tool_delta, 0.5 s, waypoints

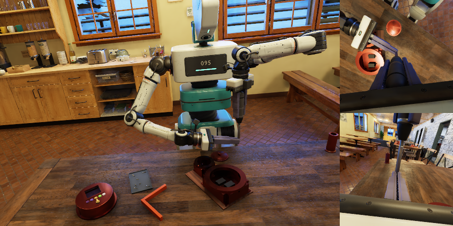R 256 571 918, 99 13 -3, -3 -1 -100, 2. L 266 431 919, 0 100 0, 79 0 62, 36. Base. Camera 718, -4 40 92, 100 10 0

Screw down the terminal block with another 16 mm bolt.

R500499500500500500499 L501501500500500531464 B500500500
